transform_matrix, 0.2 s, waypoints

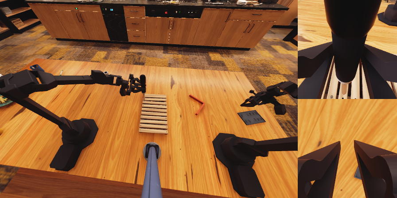R 328 -569 110, 10 21 -97, 57 -81 -12, 17. L 332 84 198, 10 -94 -32, -99 -11 0, 30. Camera -87 8 659, 58 6 -81, 11 -99 0
right matrix: 0.814 0.573 0.098 0.328 0.546 -0.811 0.208 -0.569 0.199 -0.116 -0.973 0.110; gripper: 0.017
left matrix: 0.037 -0.994 0.100 0.332 -0.320 -0.107 -0.941 0.084 0.947 0.003 -0.322 0.198; gripper: 0.030

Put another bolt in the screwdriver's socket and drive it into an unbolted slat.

right matrix: 0.884 0.464 0.062 0.314 0.456 -0.883 0.115 -0.611 0.108 -0.073 -0.991 0.101
left matrix: 0.040 -0.994 0.100 0.332 -0.320 -0.108 -0.941 0.084 0.947 0.006 -0.322 0.198; gripper: 0.025
